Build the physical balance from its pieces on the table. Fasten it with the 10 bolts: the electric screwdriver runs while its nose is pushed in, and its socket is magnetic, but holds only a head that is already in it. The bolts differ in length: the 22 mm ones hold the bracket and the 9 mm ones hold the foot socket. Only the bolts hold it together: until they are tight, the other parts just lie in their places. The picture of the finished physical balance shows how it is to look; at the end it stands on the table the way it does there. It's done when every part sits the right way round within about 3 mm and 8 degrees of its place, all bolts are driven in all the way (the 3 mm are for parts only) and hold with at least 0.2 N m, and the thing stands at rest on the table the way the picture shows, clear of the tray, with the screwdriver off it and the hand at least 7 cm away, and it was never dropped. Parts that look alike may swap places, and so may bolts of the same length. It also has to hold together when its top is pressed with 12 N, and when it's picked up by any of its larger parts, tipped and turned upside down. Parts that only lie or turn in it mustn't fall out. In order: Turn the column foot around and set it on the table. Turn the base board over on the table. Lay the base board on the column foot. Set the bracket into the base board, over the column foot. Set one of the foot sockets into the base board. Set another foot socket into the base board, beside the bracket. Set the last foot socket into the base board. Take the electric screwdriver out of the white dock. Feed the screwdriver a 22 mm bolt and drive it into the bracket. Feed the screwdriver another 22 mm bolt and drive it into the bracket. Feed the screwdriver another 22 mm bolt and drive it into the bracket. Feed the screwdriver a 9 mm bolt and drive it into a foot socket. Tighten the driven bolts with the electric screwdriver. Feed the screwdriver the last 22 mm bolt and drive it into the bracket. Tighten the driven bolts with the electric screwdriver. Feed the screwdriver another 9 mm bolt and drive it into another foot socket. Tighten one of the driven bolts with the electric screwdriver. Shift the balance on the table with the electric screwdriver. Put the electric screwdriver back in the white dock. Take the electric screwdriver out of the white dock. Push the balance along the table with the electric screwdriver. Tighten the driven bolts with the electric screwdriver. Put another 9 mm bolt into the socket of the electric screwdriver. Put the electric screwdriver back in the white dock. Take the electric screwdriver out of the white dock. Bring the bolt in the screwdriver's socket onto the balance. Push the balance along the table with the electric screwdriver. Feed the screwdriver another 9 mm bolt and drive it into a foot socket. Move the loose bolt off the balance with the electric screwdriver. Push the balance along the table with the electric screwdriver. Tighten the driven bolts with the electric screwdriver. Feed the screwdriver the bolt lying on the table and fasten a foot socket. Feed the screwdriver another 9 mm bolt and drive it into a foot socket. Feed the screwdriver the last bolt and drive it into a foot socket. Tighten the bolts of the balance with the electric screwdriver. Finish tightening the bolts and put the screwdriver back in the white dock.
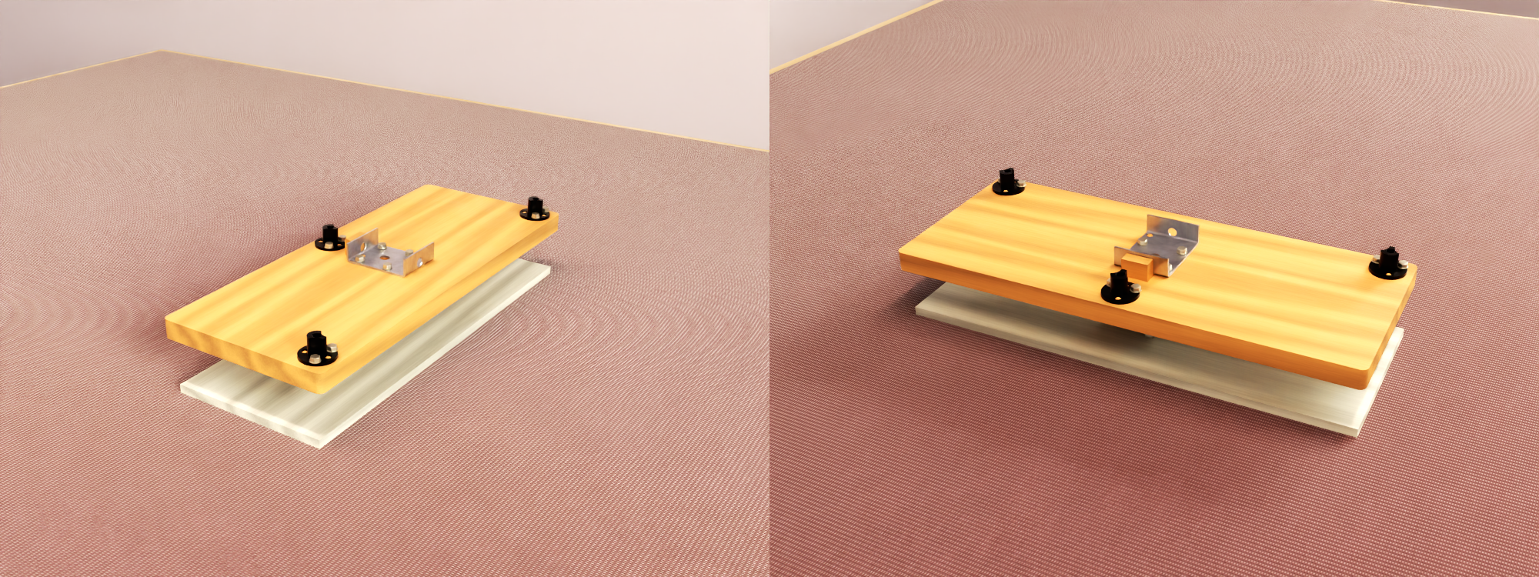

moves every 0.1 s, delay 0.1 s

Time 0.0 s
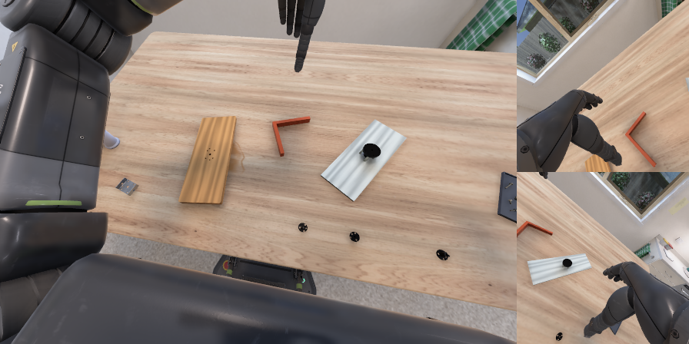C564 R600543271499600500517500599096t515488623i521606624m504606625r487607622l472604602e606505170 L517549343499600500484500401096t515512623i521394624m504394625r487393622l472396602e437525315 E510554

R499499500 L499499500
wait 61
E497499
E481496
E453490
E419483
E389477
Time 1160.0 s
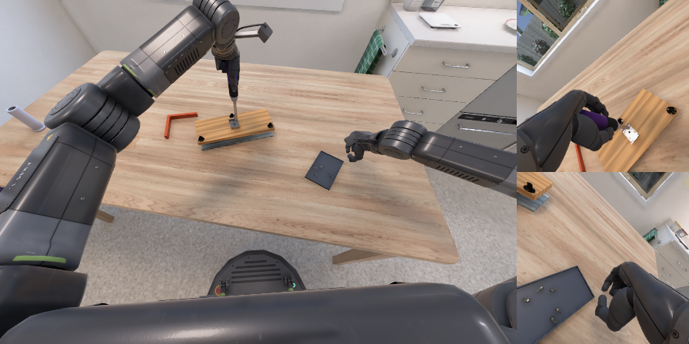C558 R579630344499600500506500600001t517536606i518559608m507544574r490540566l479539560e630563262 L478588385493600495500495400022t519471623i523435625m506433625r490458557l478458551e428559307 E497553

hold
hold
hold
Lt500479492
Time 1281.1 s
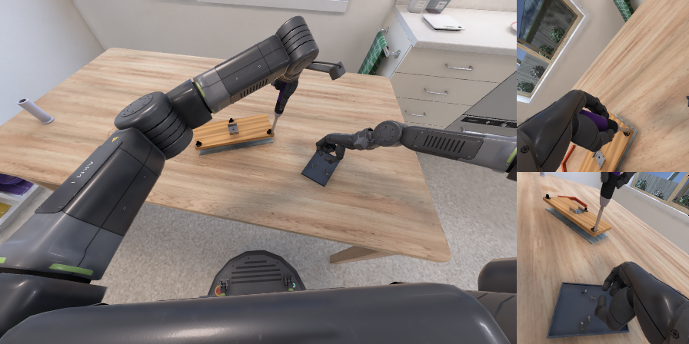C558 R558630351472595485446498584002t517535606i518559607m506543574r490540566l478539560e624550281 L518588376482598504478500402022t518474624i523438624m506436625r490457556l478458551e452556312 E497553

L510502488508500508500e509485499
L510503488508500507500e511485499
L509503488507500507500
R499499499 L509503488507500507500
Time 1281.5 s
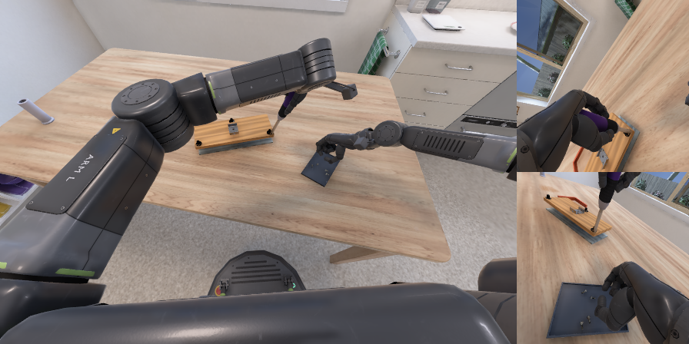C558 R559631347472595485447498585002t517535606i518559607m506543574r490540566l478539560e624551276 L523590368472595515476508403022t518474624i523439624m506436625r490457556l478458551e455551309 E497553

L509504489507500507500
L508504489507500507500
L506501490506500505500
L503496493503500503500
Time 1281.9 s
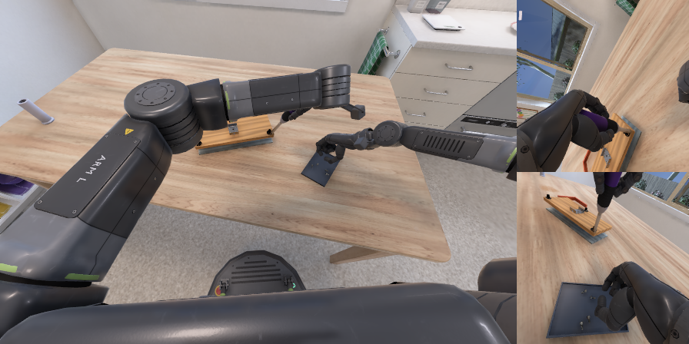C558 R559631347472595485447498585002t517535606i518559607m506543574r490540566l478539560e624551276 L527592364462589524475515404022t518474624i523438624m506436625r490457556l478458551e460551308 E497553

L501490496
L501484497e505489499
L501482498
L500483498
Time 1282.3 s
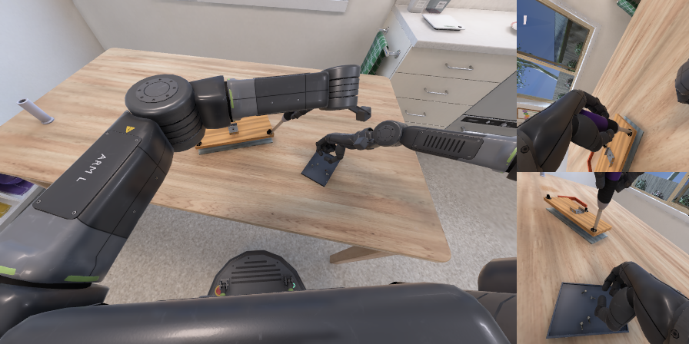C558 R559631347472595485447498584002t517535606i518559607m506543574r490540566l478539560e624551276 L528588363461588526475517405022t518474624i523438624m506436625r490457556l478458551e462549308 E497553

L499488498
hold
hold
Lt500477492
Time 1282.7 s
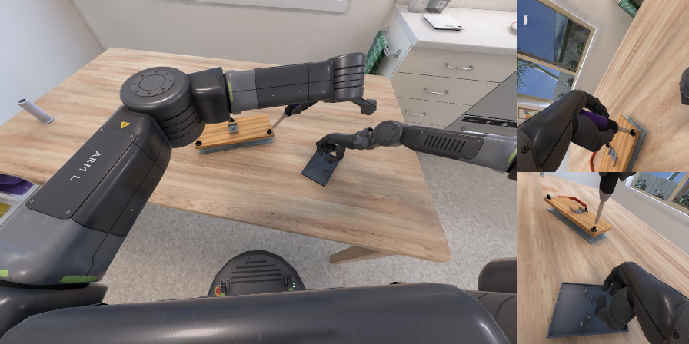C558 R559631347472595485447498584002t517535606i518559607m506543574r490540566l478539560e624551276 L528585362461588525475516405022t518474624i523438624m506436625r490457556l478458551e462546307 E497553

hold
hold
hold
L499498499
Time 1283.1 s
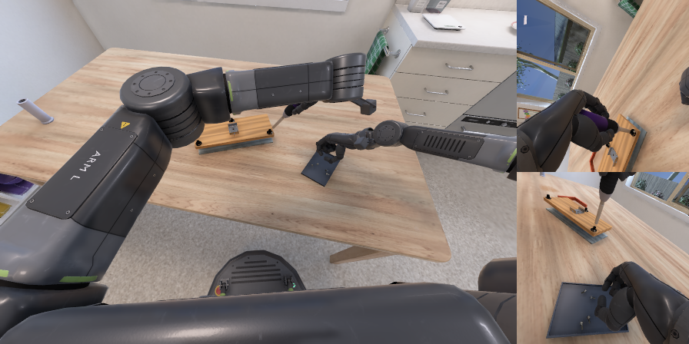C558 R559631347472595485447498584002t517535606i518559607m506543574r490540566l478539560e624551276 L528585362461589525475516405021t518474624i523438624m506436625r490457556l478458551e462546307 E497553

hold
hold
hold
hold
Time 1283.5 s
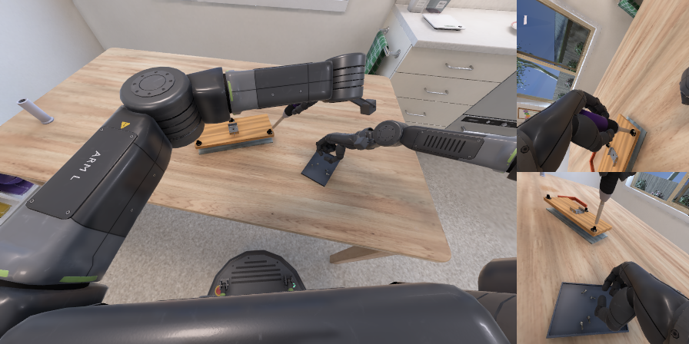C558 R559631347472595485447498584002t517535606i518559607m506543574r490540566l478539560e624551276 L528585362461589525475516405021t518474624i523438624m506436625r490457556l478458551e462546307 E497553

hold
hold
hold
hold
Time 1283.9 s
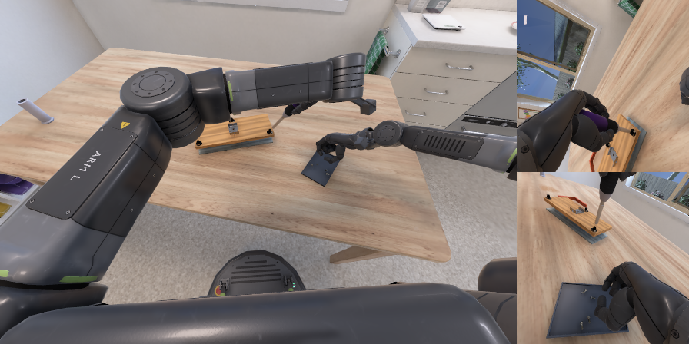C558 R559631347472595485447498584002t517535606i518559607m506543574r490540566l478539560e624551276 L528585362461589525475516405021t518474624i523438624m506436625r490457556l478458551e462546307 E497553

hold
hold
hold
hold
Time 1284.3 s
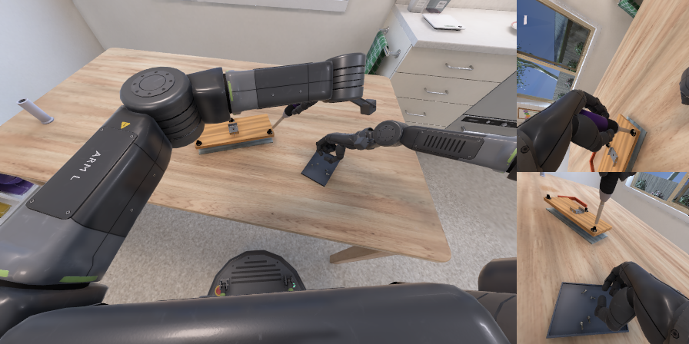C558 R559631347472595485447498584002t517535606i518559607m506543574r490540566l478539560e624551276 L528585362461589525475516405021t518474624i523438624m506436625r490457556l478458551e462546307 E497553

hold
hold
hold
hold
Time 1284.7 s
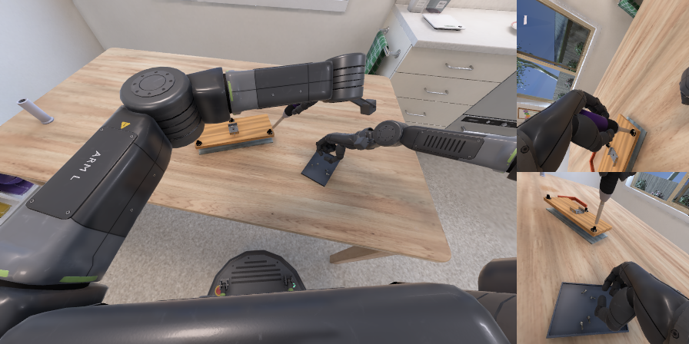C558 R559631347472595485447498584002t517535606i518559607m506543574r490540566l478539560e624551276 L528585362461589525475516405021t518474624i523438624m506436625r490457556l478458551e462546307 E497553

hold
hold
hold
hold
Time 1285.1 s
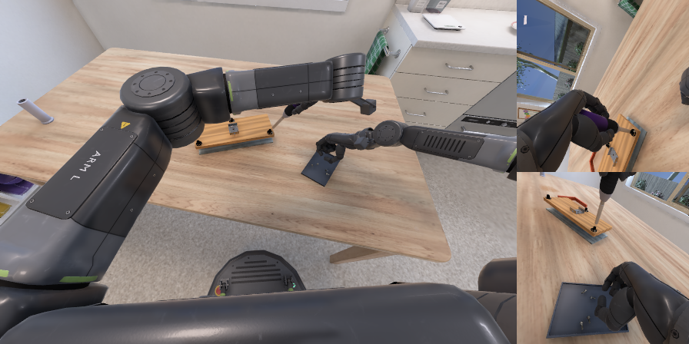C558 R559631347472595485447498584002t517535606i518559607m506543574r490540566l478539560e624551276 L528585362461589525475516405021t518474624i523438624m506436625r490457556l478458551e462546307 E497553

hold
hold
hold
hold
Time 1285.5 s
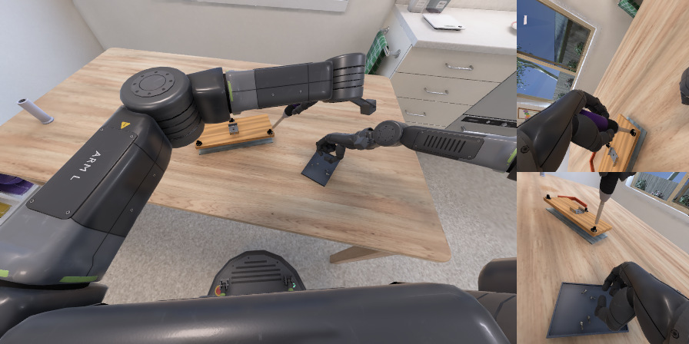C558 R559631347472595485447498584002t517535606i518559607m506543574r490540566l478539560e624551276 L528585362461589525475516405021t518474624i523438624m506436625r490457556l478458551e462546307 E497553

hold
hold
hold
hold
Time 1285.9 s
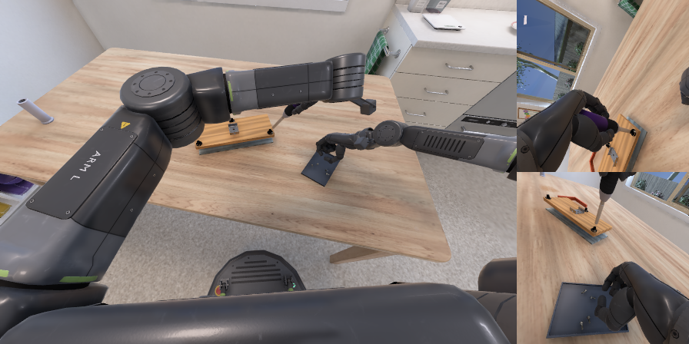C558 R559631347472595485447498584002t517535606i518559607m506543574r490540566l478539560e624551276 L528585362461589525475516405021t518474624i523438624m506436625r490457556l478458551e462546307 E497553

hold
hold
hold
hold
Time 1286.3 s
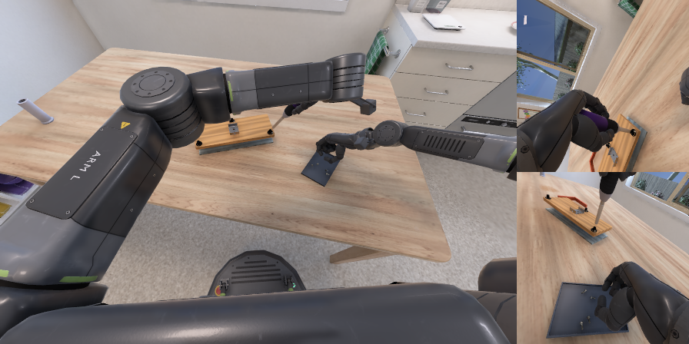C558 R559631347472595485447498584002t517535606i518559607m506543574r490540566l478539560e624551276 L528585362461589525475516405021t518474624i523438624m506436625r490457556l478458551e462546307 E497553

Lt499477493
hold
hold
hold
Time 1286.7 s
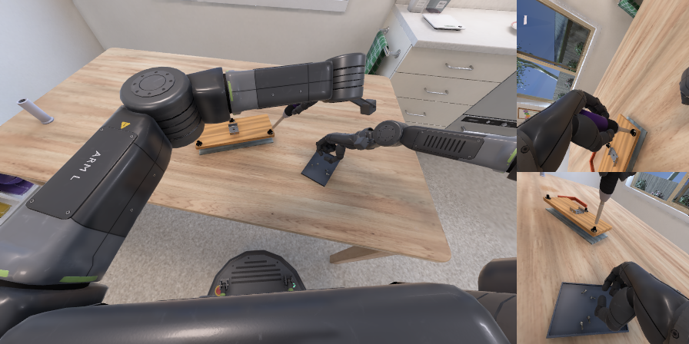C558 R559631347472595485447498584002t517535606i518559607m506543574r490540566l478539560e624551276 L528585362461589525475516405022t518474624i523438624m506436625r490457556l478458551e462546307 E497553

hold
hold
hold
hold
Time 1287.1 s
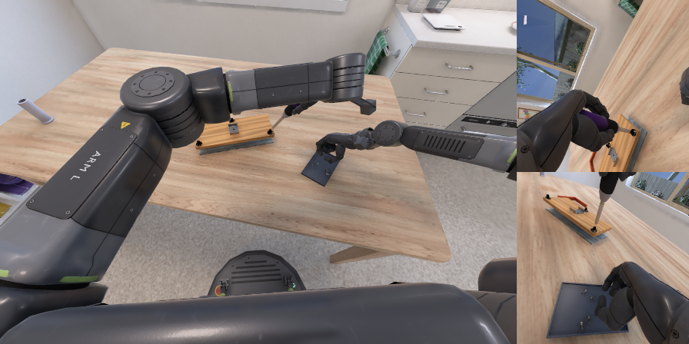C558 R559631347472595485447498584002t517535606i518559607m506543574r490540566l478539560e624551276 L528585362461589525475516405022t518474624i523438624m506436625r490457556l478458551e462546307 E497553

hold
hold
hold
hold
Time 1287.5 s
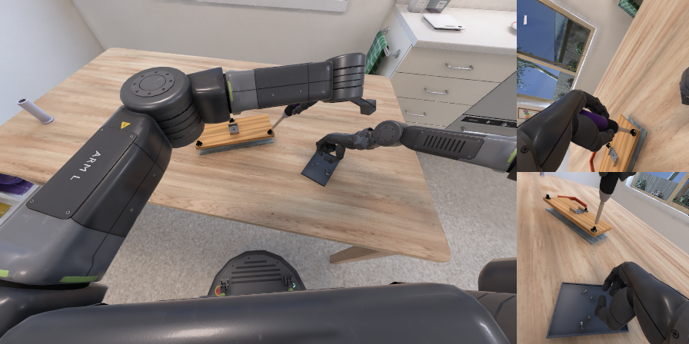C558 R559631347472595485447498584002t517535606i518559607m506543574r490540566l478539560e624551276 L528585362461589525475516405022t518474624i523438624m506436625r490457556l478458551e462546307 E497553

hold
hold
hold
hold
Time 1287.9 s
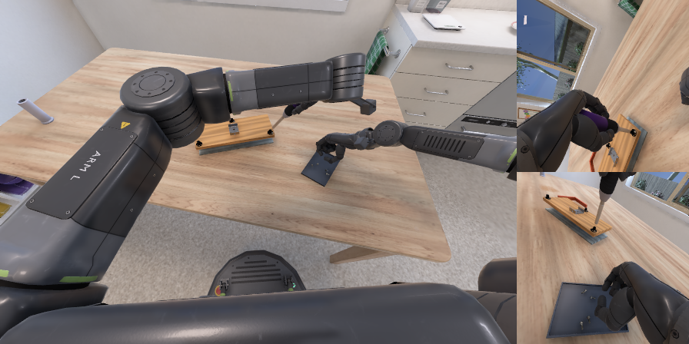C558 R559631347472595485447498584002t517535606i518559607m506543574r490540566l478539560e624551276 L528585362461589525475516405022t518474624i523438624m506436625r490457556l478458551e462546307 E497553

hold
hold
hold
hold
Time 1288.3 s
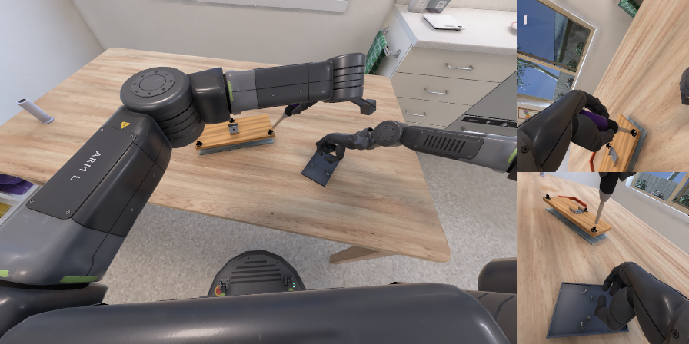C558 R559631347472595485447498584002t517535606i518559607m506543574r490540566l478539560e624551276 L528585362461589525475516405022t518474624i523438624m506436625r490457556l478458551e462546307 E497553

hold
hold
hold
hold
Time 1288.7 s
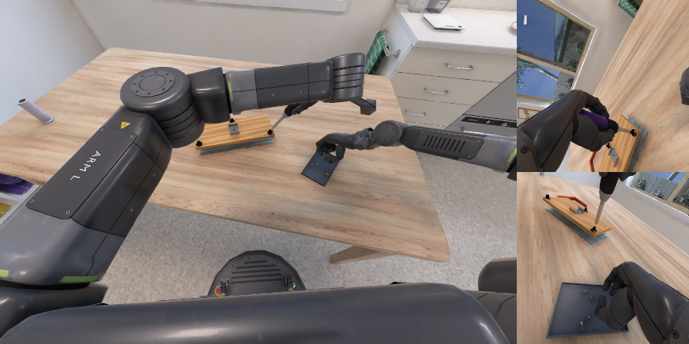C558 R559631347472595485447498584002t517535606i518559607m506543574r490540566l478539560e624551276 L528585362461589525475516405022t518474624i523438624m506436625r490457556l478458551e462546307 E497553

hold
hold
hold
hold
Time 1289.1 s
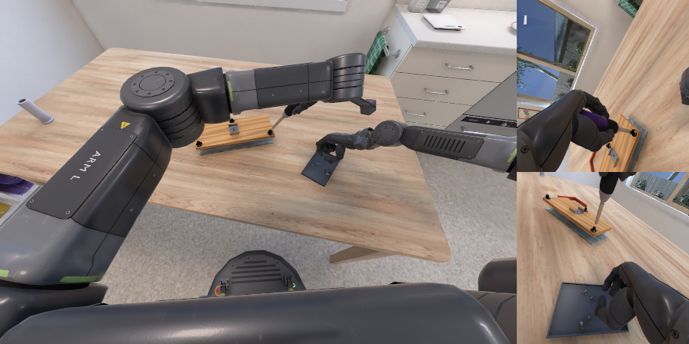C558 R559631347472595485447498584002t517535606i518559607m506543574r490540566l478539560e624551276 L528585362461589525475516405022t518474624i523438624m506436625r490457556l478458551e462546307 E497553

hold
hold
hold
hold
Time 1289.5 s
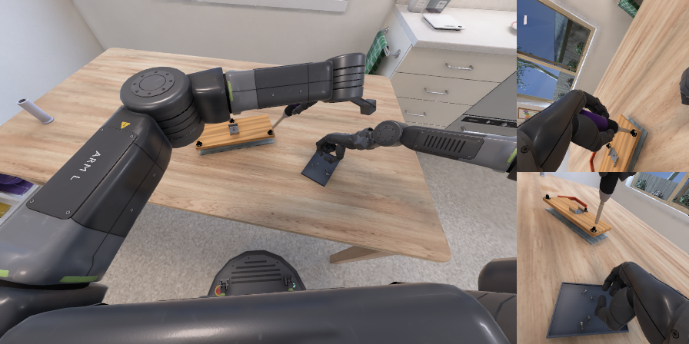C558 R559631347472595485447498584002t517535606i518559607m506543574r490540566l478539560e624551276 L528585362461589525475516405022t518474624i523438624m506436625r490457556l478458551e462546307 E497553

hold
hold
hold
hold
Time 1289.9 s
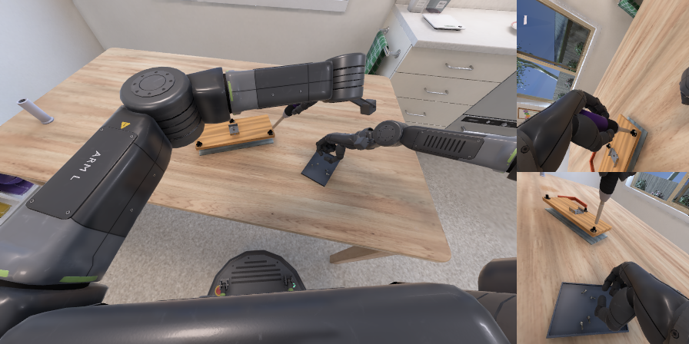C558 R559631347472595485447498584002t517535606i518559607m506543574r490540566l478539560e624551276 L528585362461589525475516405022t518474624i523438624m506436625r490457556l478458551e462546307 E497553

hold
Lt499476492
hold
hold
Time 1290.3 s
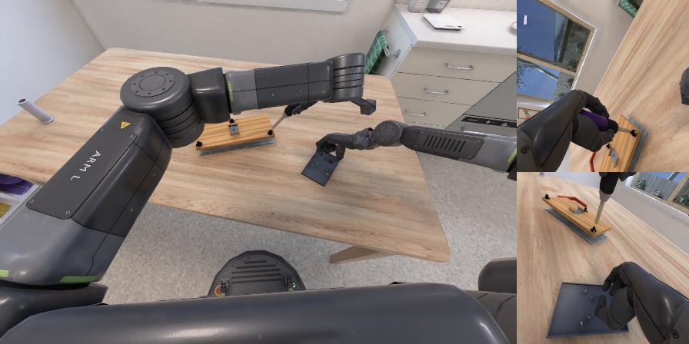C558 R559631347472595485447498584002t517535606i518559607m506543574r490540566l478539560e624551276 L528585362461589525475516405022t518474624i523438624m506436625r490457556l478458551e462546307 E497553

hold
hold
hold
hold
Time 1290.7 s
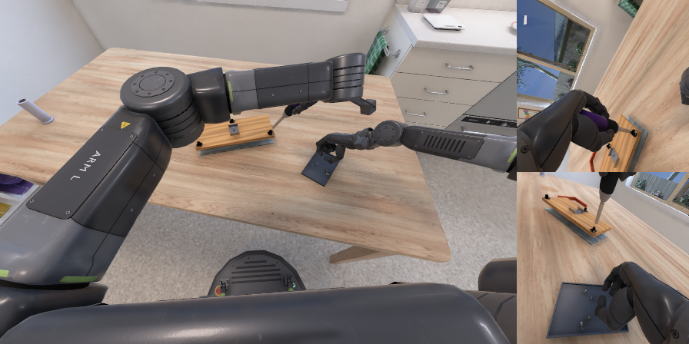C558 R559631347472595485447498584002t517535606i518559607m506543574r490540566l478539560e624551276 L528585362461589525475516405022t518474624i523438624m506436625r490457556l478458551e462546307 E497553

hold
hold
hold
hold
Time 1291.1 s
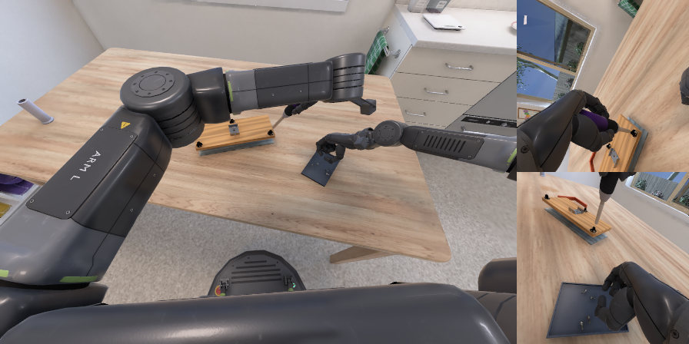C558 R559631347472595485447498584002t517535606i518559607m506543574r490540566l478539560e624551276 L528585362461589525475516405022t518474624i523438624m506436625r490457556l478458551e462546307 E497553

hold
hold
hold
hold
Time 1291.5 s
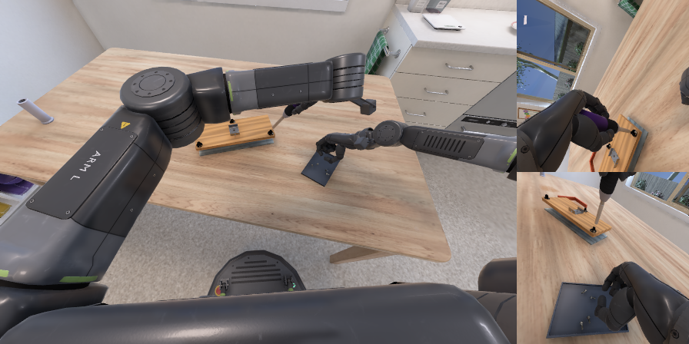C558 R559631347472595485447498584002t517535606i518559607m506543574r490540566l478539560e624551276 L528585362461589525475516405022t518474624i523438624m506436625r490457556l478458551e462546307 E497553

hold
hold
hold
hold
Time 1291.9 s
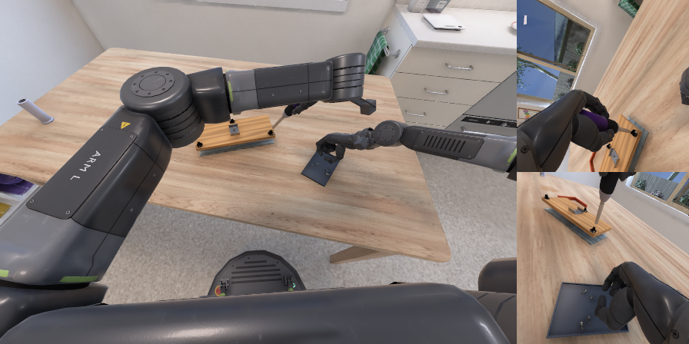C558 R559631347472595485447498584002t517535606i518559607m506543574r490540566l478539560e624551276 L528585362461589525475516405022t518474624i523438624m506436625r490457556l478458551e462546307 E497553

hold
hold
hold
hold
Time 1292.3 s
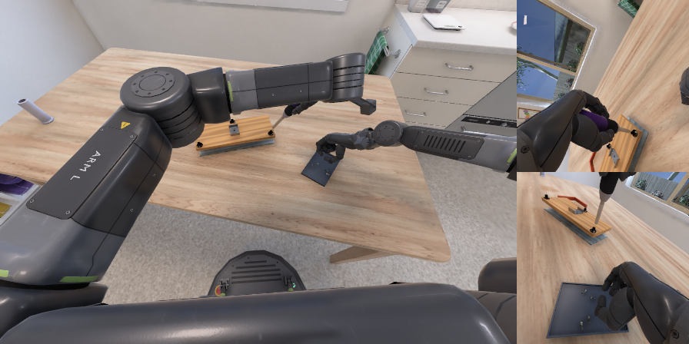C558 R559631347472595485447498584002t517535606i518559607m506543574r490540566l478539560e624551276 L528585362461589525475516405022t518474624i523438624m506436625r490457556l478458551e462546307 E497553

hold
hold
hold
hold
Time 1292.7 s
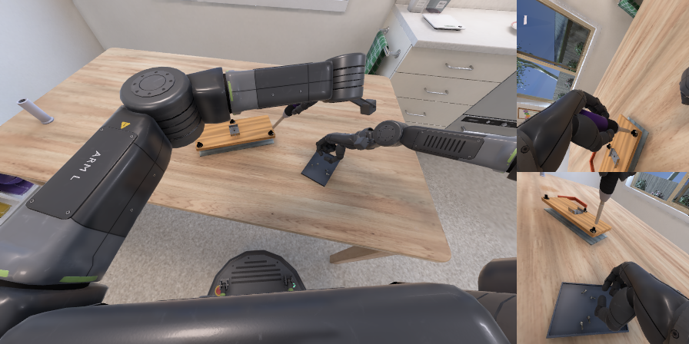C558 R559631347472595485447498584002t517535606i518559607m506543574r490540566l478539560e624551276 L528585362461589525475516405022t518474624i523438624m506436625r490457556l478458551e462546307 E497553

hold
hold
hold
hold
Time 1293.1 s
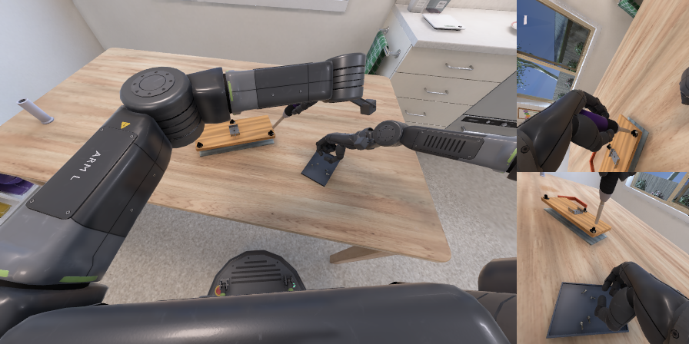C558 R559631347472595485447498584002t517535606i518559607m506543574r490540566l478539560e624551276 L528585362461589525475516405022t518474624i523438624m506436625r490457556l478458551e462546307 E497553

hold
hold
hold
hold
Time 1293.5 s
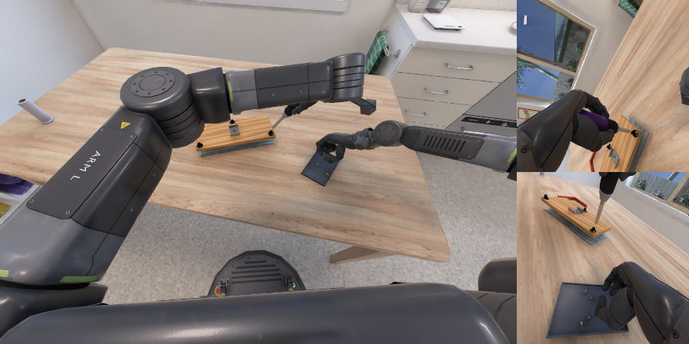C558 R559631347472595485447498584002t517535606i518559607m506543574r490540566l478539560e624551276 L528585362461589525475516405022t518474624i523438624m506436625r490457556l478458551e462546307 E497553

hold
hold
hold
L496497500500499499500
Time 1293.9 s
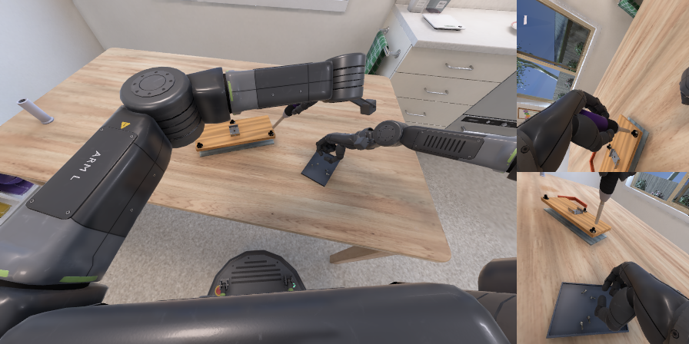C558 R559631347472595485447498584002t517535606i518559607m506543574r490540566l478539560e624551276 L528585362461589525475516405022t518474624i523438624m506436625r490457556l478458551e462546307 E497553

L491497502499499498500
L481495504497498496500
L473494507496497494500
L464492509495496491500e465498505
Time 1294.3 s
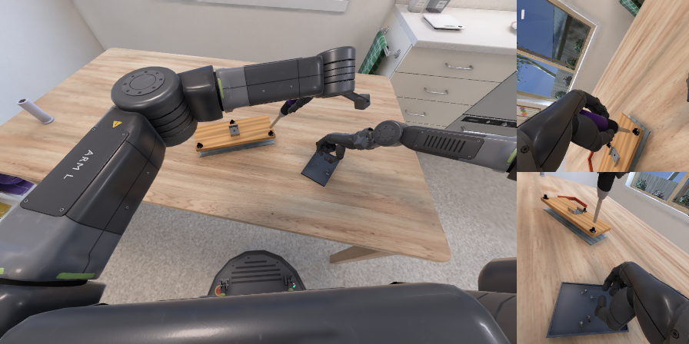C558 R559631347472595485447498584002t517535606i518559607m506543574r490540566l478539560e624551276 L523584364464591522477515404022t518474624i523438624m506436625r490457556l478458551e458547308 E497553

L457492511494495490500e458495504
L452491511493495489500
L453493511492495489500
L453494511493495490500
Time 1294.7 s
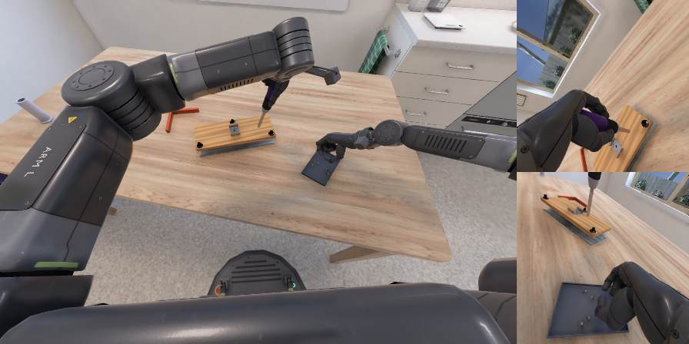C558 R560631347472595485446498584002t517535606i518559607m506543574r490540566l478539560e626551277 L508582368476596512486509401022t518474624i523438624m506436625r490457556l478458551e444546309 E497553

L453495511493495490500e462504495
L455496510493495490500
L458497509493495491500
L466500507495496493500
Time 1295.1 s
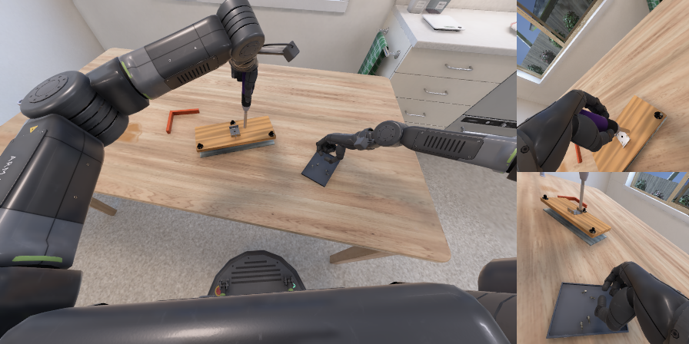C558 R558630351472595485446498584002t517535606i518559607m506543574r490540566l478539560e624550281 L488581376490599501494500400021t518474624i523438624m506436625r490457556l478458551e425547311 E497553

L474501505497497494500
L485502502498498497500
L493502500
L498500499500500500500
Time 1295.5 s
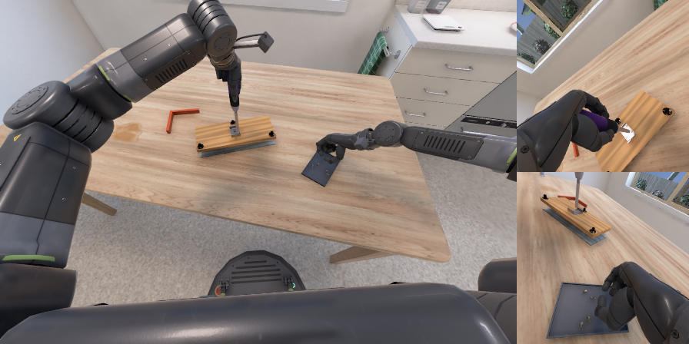C558 R558630351472595485446498584002t517535606i518559607m506543574r490540566l478539560e624550281 L479582378496600496498496400021t518474624i523438624m506436625r490457556l478458551e417550309 E497553

hold
hold
hold
hold
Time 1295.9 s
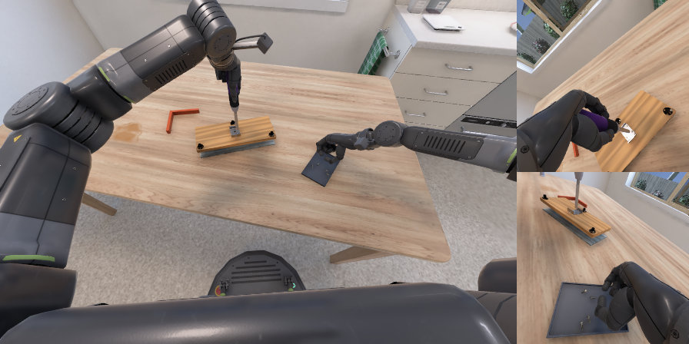C558 R558630351472595485446498584002t517535606i518559607m506543574r490540566l478539560e624550281 L479582378496600496498496400021t518474624i523438624m506436625r490457556l478458551e417550309 E497553

hold
hold
hold
hold
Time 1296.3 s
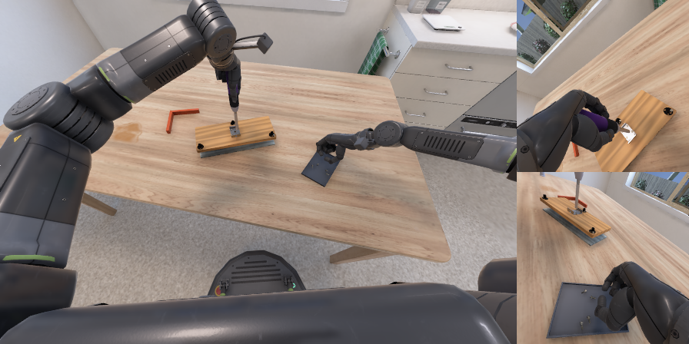C558 R558630351472595485446498584002t517535606i518559607m506543574r490540566l478539560e624550281 L479582378496600496498496400021t518474624i523438624m506436625r490457556l478458551e417550309 E497553

hold
hold
hold
hold
